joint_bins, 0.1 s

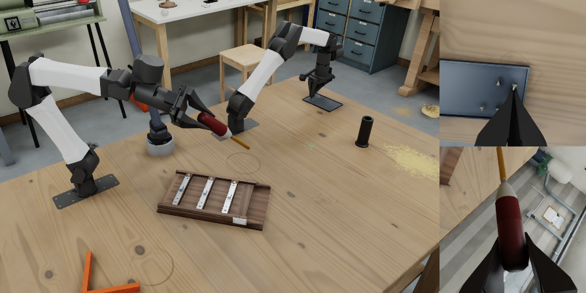R joints 48 -22 120 9 98 44, 324 0 273, 74 61 -29, -32 70 64, 35. L joints -89 47 62 71 90 -2, 67 720 18, 0 0 -100, -100 5 0, 2. Camera 1027 -464 782, -67 47 -58, 59 81 -2

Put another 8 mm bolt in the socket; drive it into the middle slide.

136 137 125 126 139 136 102 131 124 128 131 127 131 0
